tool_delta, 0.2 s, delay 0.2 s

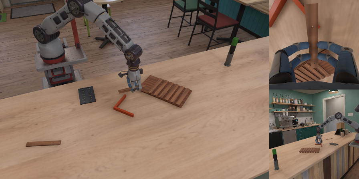R -7 861 994, 1 100 0, -34 0 94, 19, tips 18 -19 130, 18 16 130, -18 16 130, -18 -18 130. Base. Camera 928, 0 66 75, 100 0 0

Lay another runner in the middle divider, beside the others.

R423537509500500443485t501507496i500491495m500490495r500512493
